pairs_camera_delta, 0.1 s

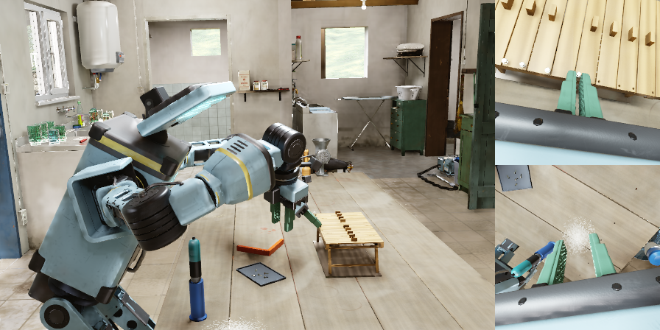R 81 132 1098, 2 86 52, 65 38 -65, 32. L 239 200 1613, 72 69 14, 0 20 -98, 6. Base. Camera 1416, -3 -98 -20

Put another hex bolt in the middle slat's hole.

R: position x=+0 y=+0 z=+0 | L: position x=-1 y=+2 z=+0 grip=-6 | base forward=+0 left=+0 turn_left=+0.0
